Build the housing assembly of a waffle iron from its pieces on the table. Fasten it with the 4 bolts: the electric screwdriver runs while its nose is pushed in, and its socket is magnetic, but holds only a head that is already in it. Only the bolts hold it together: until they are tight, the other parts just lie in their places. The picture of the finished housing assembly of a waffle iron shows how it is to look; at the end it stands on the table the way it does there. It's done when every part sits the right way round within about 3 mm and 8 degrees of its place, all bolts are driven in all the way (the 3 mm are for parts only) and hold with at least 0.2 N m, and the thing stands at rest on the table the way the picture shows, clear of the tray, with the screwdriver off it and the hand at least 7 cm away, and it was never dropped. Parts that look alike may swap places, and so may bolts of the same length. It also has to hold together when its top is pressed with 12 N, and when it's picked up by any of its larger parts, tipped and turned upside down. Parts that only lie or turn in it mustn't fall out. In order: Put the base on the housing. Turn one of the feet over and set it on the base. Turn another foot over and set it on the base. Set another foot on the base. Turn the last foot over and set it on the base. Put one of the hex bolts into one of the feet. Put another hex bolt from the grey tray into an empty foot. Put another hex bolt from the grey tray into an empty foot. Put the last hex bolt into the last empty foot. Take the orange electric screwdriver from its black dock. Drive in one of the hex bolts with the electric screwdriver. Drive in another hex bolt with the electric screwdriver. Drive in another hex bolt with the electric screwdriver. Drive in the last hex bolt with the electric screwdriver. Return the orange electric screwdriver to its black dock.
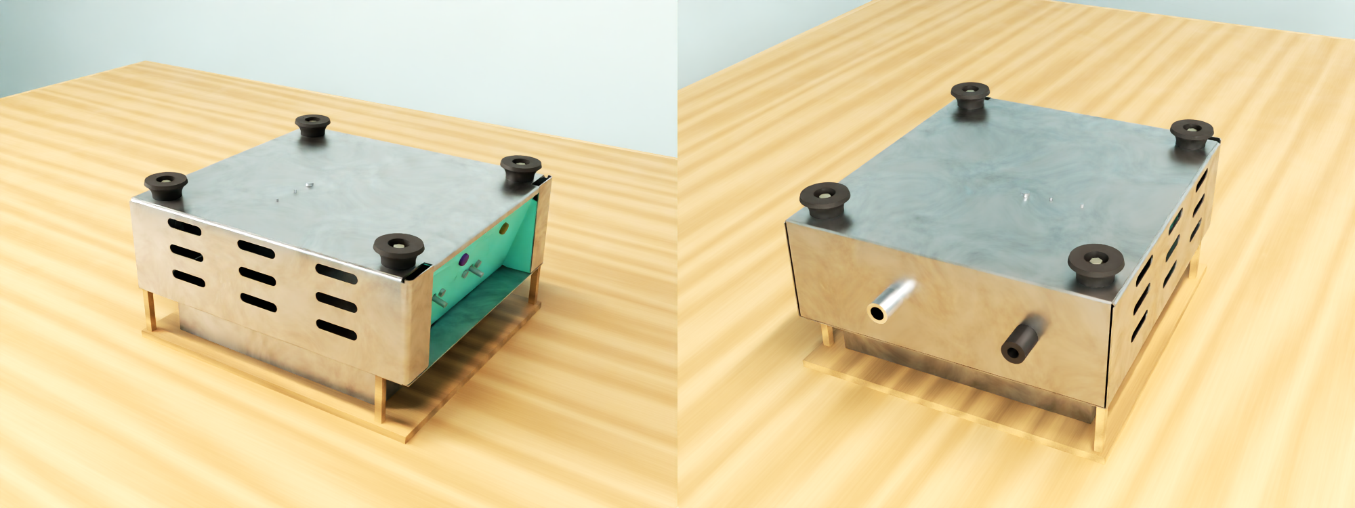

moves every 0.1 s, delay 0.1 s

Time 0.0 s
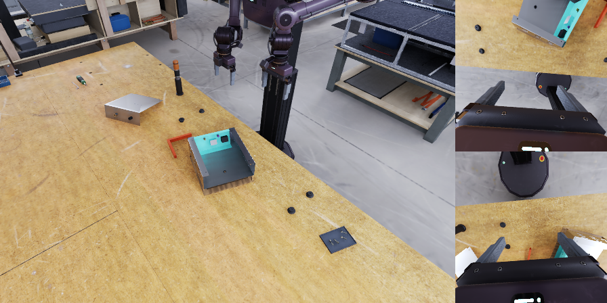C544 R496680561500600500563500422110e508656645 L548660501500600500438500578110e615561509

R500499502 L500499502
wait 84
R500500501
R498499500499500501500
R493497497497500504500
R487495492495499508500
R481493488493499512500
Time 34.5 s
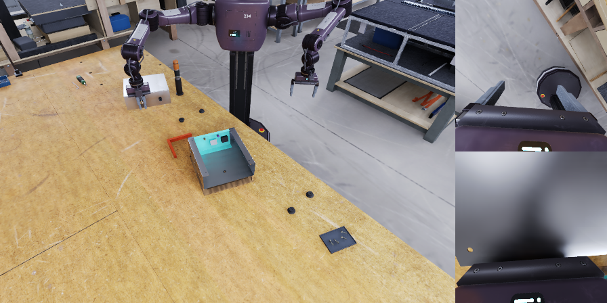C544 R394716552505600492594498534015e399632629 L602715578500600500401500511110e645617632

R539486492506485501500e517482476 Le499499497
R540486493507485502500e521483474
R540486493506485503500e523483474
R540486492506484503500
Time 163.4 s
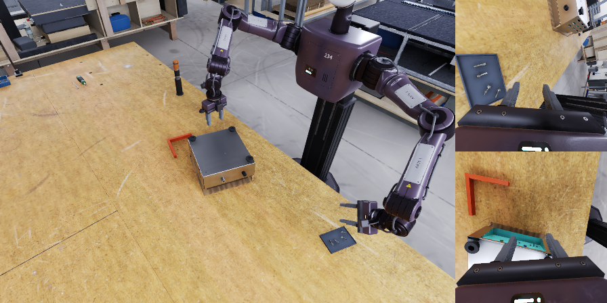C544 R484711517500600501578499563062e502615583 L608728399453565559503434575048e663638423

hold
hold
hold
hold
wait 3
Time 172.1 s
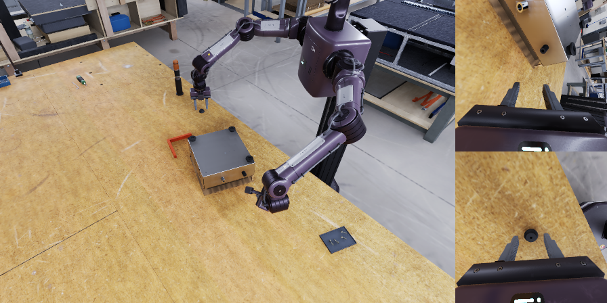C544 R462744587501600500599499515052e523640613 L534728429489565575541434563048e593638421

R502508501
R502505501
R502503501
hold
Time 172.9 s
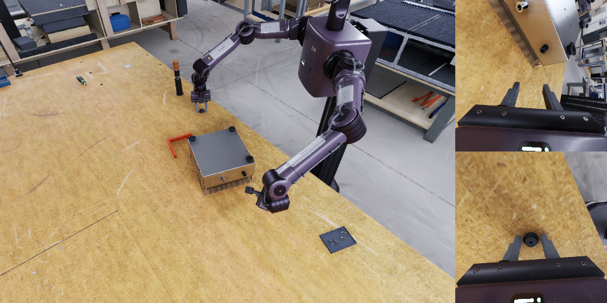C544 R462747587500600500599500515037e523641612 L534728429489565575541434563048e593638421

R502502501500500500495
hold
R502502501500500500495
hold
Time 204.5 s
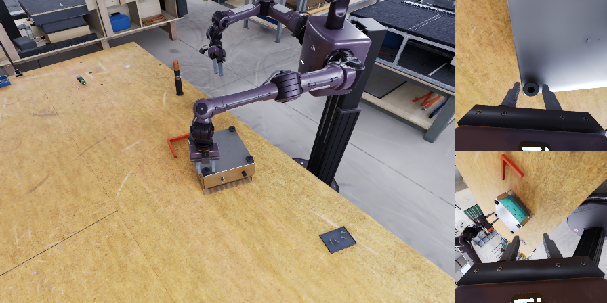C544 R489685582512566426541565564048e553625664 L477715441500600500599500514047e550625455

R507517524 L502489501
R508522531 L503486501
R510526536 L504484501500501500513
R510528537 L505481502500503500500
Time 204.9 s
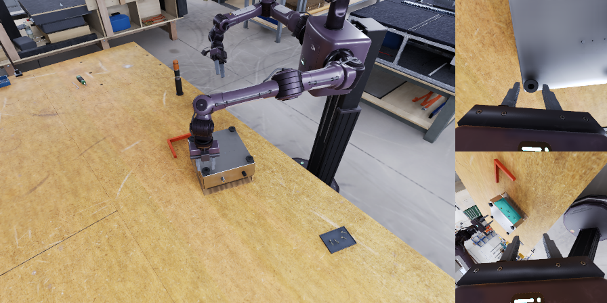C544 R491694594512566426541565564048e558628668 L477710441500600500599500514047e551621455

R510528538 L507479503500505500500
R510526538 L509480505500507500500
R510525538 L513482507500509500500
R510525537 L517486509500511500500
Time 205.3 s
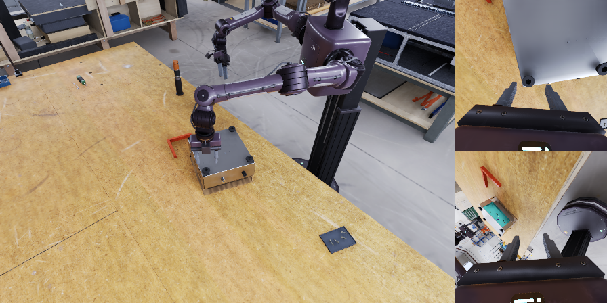C544 R495706611512565425541565564048e561630670 L480701443500600499600500505060e555614451

R509526537 L519491511501513500500
R509526537 L520499511501513500500
R509525536 L518507511500513500500
R508523533 L515512509500511499500
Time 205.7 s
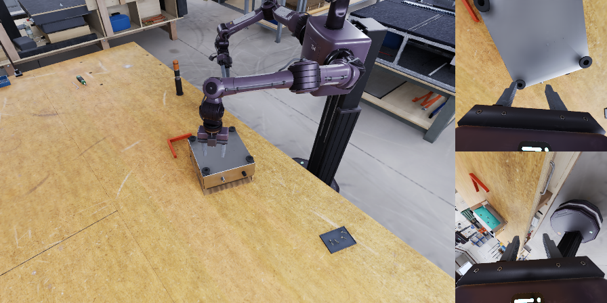C544 R499718628512565425541565564048e560633669 L488699448499600500599500485060e562611444

R506519528e490510494 L512513507500509499500
R505514520 L508512504500507500500e500502499
R505508511e494505496 L505507501501504500500
R504503504 L503502500
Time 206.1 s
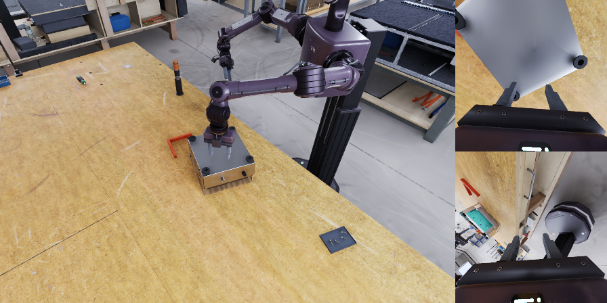C544 R501726640512565425541565564048e557635667 L491704451500600499596500473060e563612443

R503501501 L503502499
hold
hold
hold
hold
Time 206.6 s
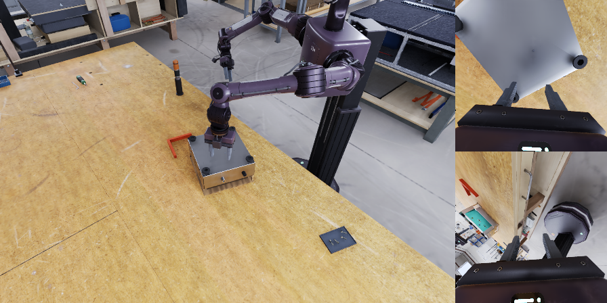C544 R502727640512566426541565564048e557636667 L492705451500600500596500472060e563612443

hold
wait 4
B500500506
B500500516
B500500527
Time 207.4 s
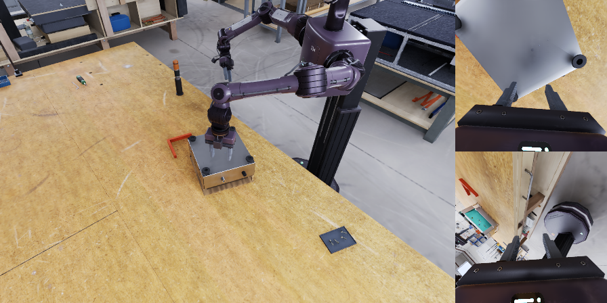C544 R500727638514566426540565565048e555636666 L494705449500600500597500474060e566612441

B500501538
B500501547
B500501555
B500501563
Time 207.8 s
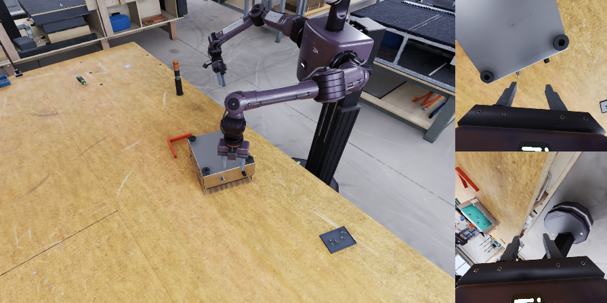C544 R489727619524566429530565570048e539636655 L510705431500600500599500488060e582612434

B500501569
B500501573
B500501575
B499501576
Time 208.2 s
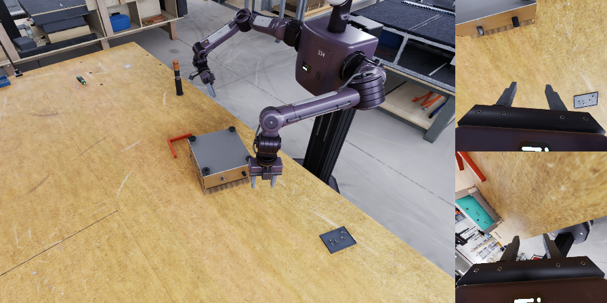C544 R477727587540566436514565575048e518636633 L540705408500600500599500511060e609612427

B499501575
B500501572
B500501569
R501499500 B500501563
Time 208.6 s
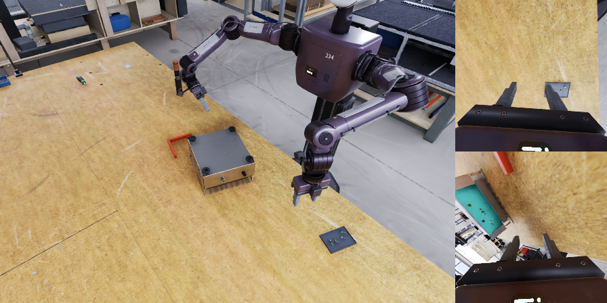C544 R473727552553566446496565576048e503636607 L575705393500600500594500533060e638612427

B500501556
B500501547
B500501538
B500500528
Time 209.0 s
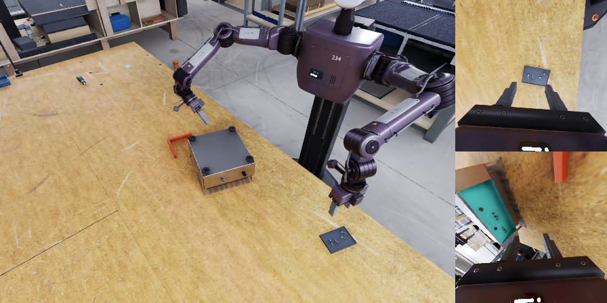C544 R475727529561566455485565575048e496636587 L599705386500600500588500547060e657612430

B500500517
hold
hold
hold
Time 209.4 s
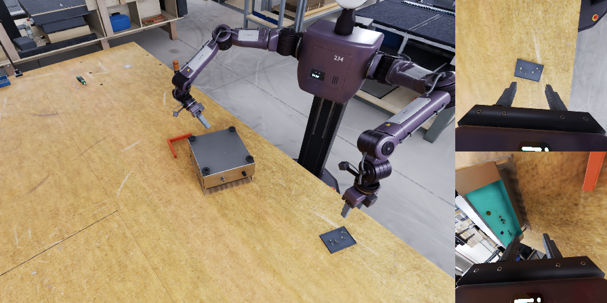C544 R476727525562566457483565574048e495636583 L604705386500600500587500549060e660612431

hold
hold
hold
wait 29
L501503501
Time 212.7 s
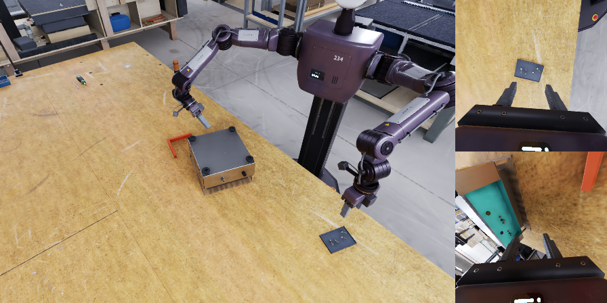C544 R476727525562566457483565574048e495636583 L604705386500600500587500549060e660612431

L500509502
L498517502
L497525503e493519495
L496529503500501501500
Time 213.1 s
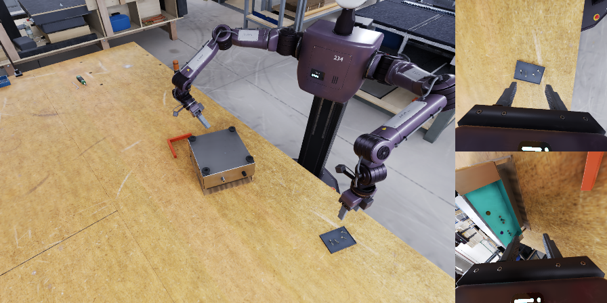C544 R476727525562566457483565574048e495636583 L603712387500600500587500549060e659617430

L497531502
L498525502499501500500
L499517502e494514498
L500508501
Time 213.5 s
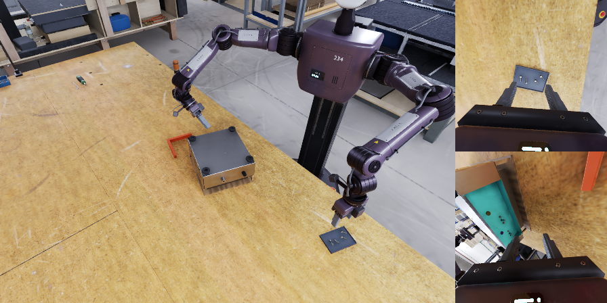C544 R476727525562566457483565574048e495636583 L601723387500600500588500548060e657624428

hold
hold
hold
L501500501
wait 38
R502498500 L503499500500500500497
R502494499 L508500497498499498500
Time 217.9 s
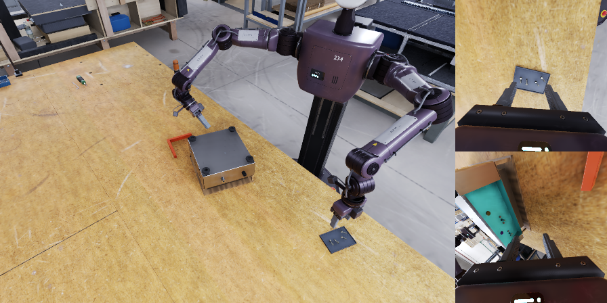C544 R476727525562566457483565574048e495636584 L601724387500600500588500548060e657625428

R502489498 L515502494496498496500
R503483496 L525504490493497494500
R505478493 L534505486490496492497
R506473489 L542505482488496490500
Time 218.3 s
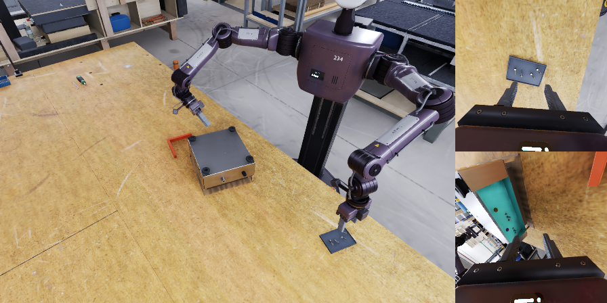C544 R476720523562566457483565574048e495633586 L611726383510599489585497552054e660624428

R506472487 L547506481487496489497e511508499
R507473485 L549506481487495489500e515513499
R509475482e499498496 L549506481487495489497
R508477478 L548506481487496490500e511509500
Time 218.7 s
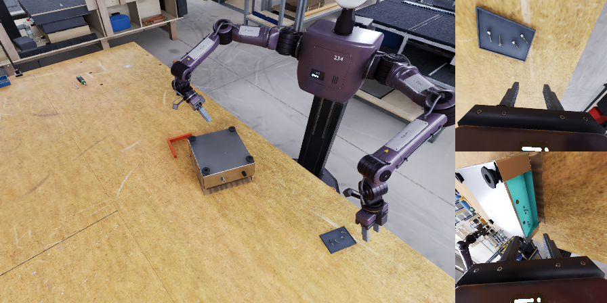C544 R479708516562566457483565574048e496631587 L632729374528592472580494559048e667627428

R508481476 L547506480487496491497e513514501
R509483474e498496489 L548505480487496490500
R510485473 L548503481486497490497e514515501
R510488471e497494485 L549503481485497490500e518521502
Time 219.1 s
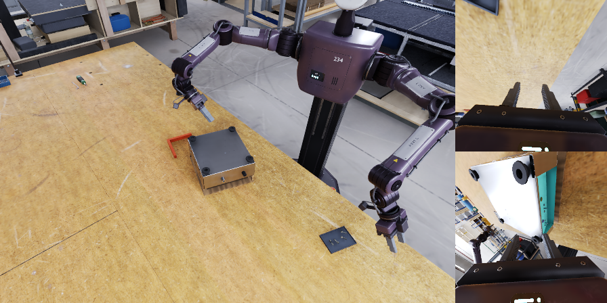C544 R482701504562566457483565574048e495630584 L653731364542579456576495565042e674632429

R510492472 L550505482486496490497e515522503
R509492473 L541502483486497492500
R508497478 L533502487488497492497e505515502
R506498485e498503489 L523500491491498494500
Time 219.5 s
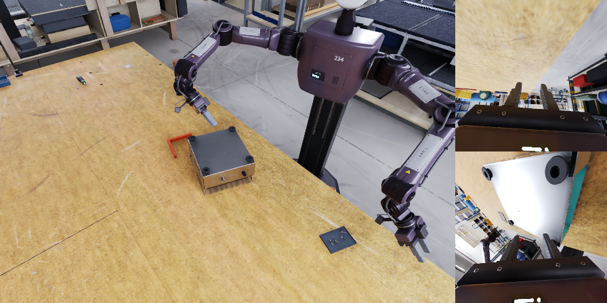C544 R486698492562566457483565574048e494628578 L672732357555562444572499569036e680640430

R504499492 L515500496494499497500
R503500497 L507499499497500498500
hold
hold
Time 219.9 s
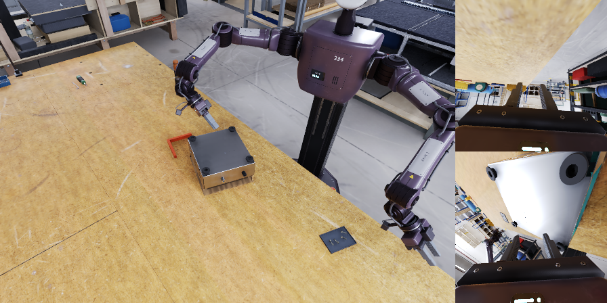C544 R487698489562566457483565574048e494630577 L676733355557557441571500570036e681642431

L501500501500500500503
hold
hold
hold
L500499501500500500503
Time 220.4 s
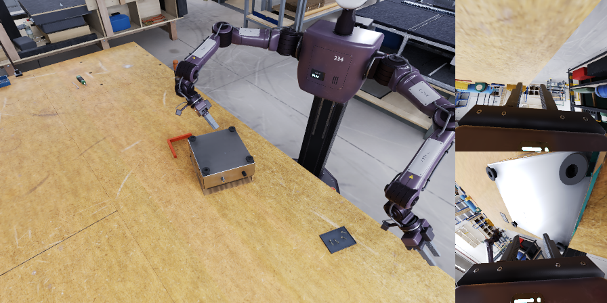C544 R487698489562566457483565574048e494630577 L676733355557557441571500570039e681642431

L500499501500500500497
hold
B500498498
B499490489
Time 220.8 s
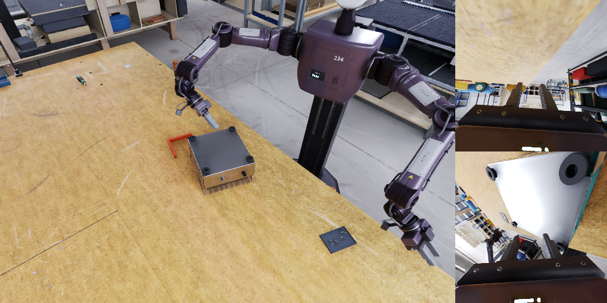C544 R487698489562566457483565574048e494630578 L675733355557557442572500570036e680642431

B496476476
B493463462
B492453452
L497494505499500500503 B491448446
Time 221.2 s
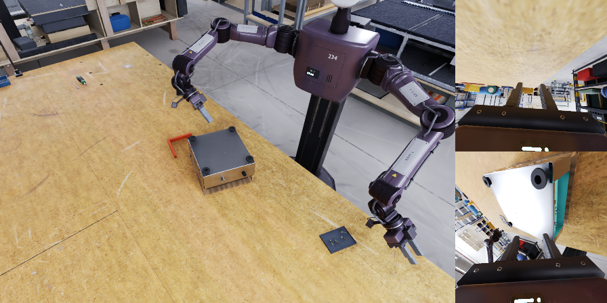C544 R474698510558566452489565576048e487630602 L650733360552558437578500563036e657642436

L501498502 B490448447
R503498499 B491454452
B493463462
L504503497500500500497 B496476474
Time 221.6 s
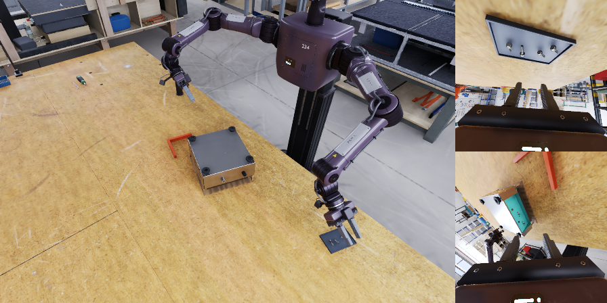C544 R454698552550565443502565576048e483630638 L604732376541557429586500550039e626642449

L503503497 B499490488
L502503497501500501500
hold
hold
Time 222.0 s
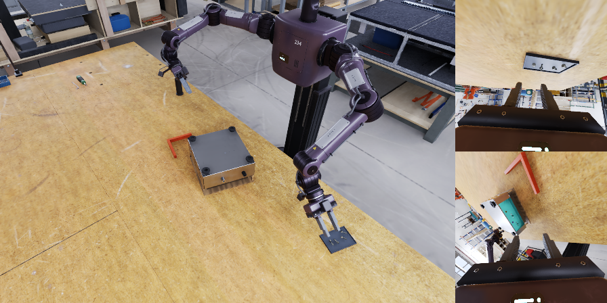C544 R451698560547566442504565576048e482630642 L596733379539557428588500548035e622642450

hold
hold
hold
hold
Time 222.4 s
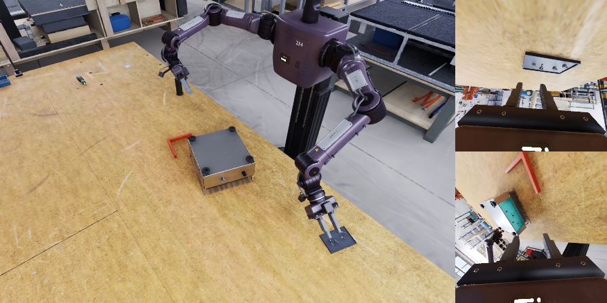C544 R451698560547566441504565576048e482630642 L596732379539557428588500548036e622642450

L501500500500500500503
hold
hold
L501499501
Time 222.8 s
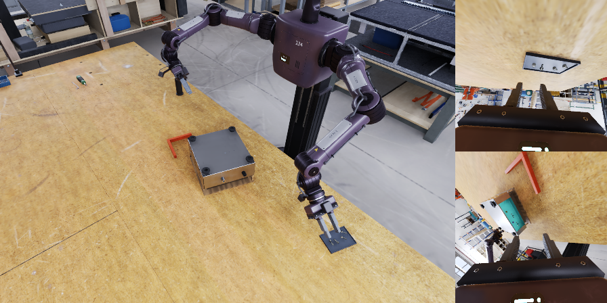C544 R451698560547566442504565576048e482630642 L596733379539557428588500548039e622642450

L501499501500500500497
hold
hold
hold
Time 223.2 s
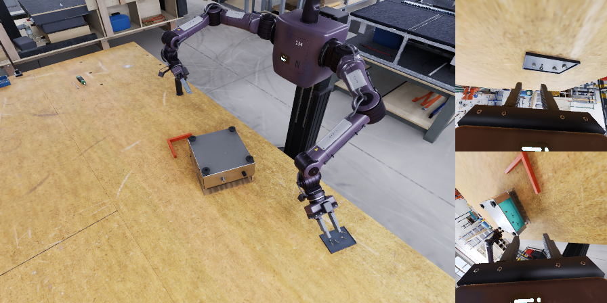C544 R451698560547566442504565576048e482630642 L596733379539557428588500548036e622642450

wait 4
L501499500500500500503
hold
hold
hold
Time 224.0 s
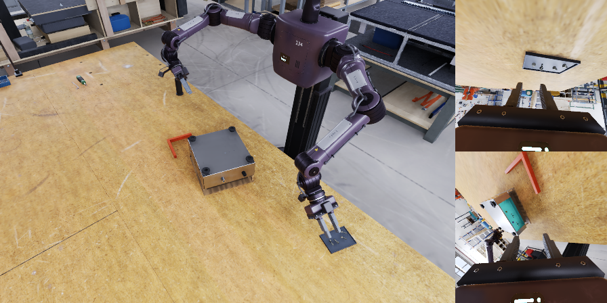C544 R451698560547566442504565576048e482630642 L596733379539557428588500548036e622642450

L500499502500500500503
L501499502500500500497
L501499501
hold
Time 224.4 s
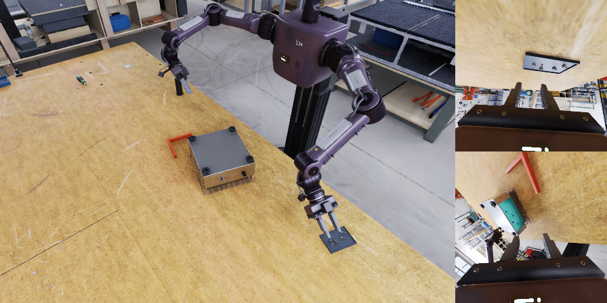C544 R451698560547566442504565576048e482630642 L596733379539557428588500548035e622642450

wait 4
L501500501500500500503
hold
hold
hold
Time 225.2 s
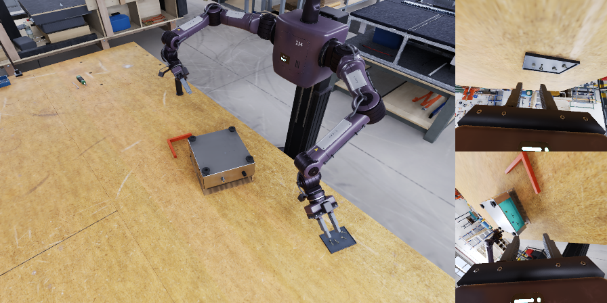C544 R451698560547566442504565576048e482630642 L596733379539557428588500548036e622642450

L501499500500500500497
hold
hold
L500499501500500500508
L500499501500500500508
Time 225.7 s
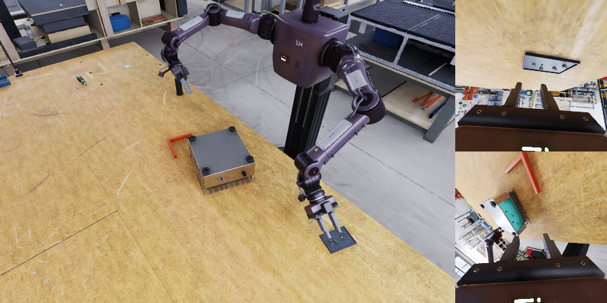C544 R451698560547566442504565576048e482630642 L596733379539557428588500548038e622642450

L501499501
hold
hold
hold
L502501500
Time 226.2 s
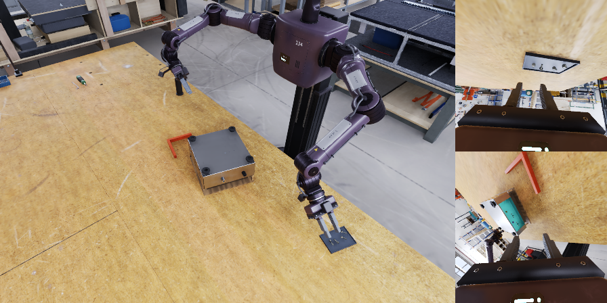C544 R451698560547566442504565576048e482630642 L596733379539557428588500548036e622642450

L503503499499500501503
L504506500499500501503
L504509500500499500503
L503510500500499500503
